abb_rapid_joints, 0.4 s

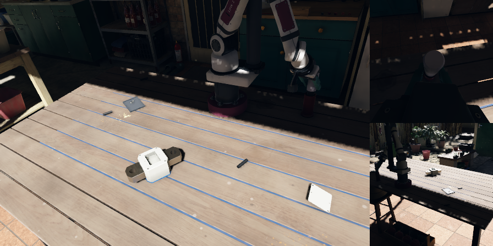R joints -72 23 131 45 55 -158, -59 317 131, -62 16 -77, 26 97 -1, 33. Camera 872 454 650, -63 -51 -59, -54 83 -14
MoveAbsJ [-72.1,22.5,131.3,45.4,55.2,-157.9], vmax, fine, tool0;
g_MoveTo 32.9;

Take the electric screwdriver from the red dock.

MoveAbsJ [-72.3,10.7,128.6,33.2,65.0,-145.9], vmax, fine, tool0;
g_MoveTo 0.0;
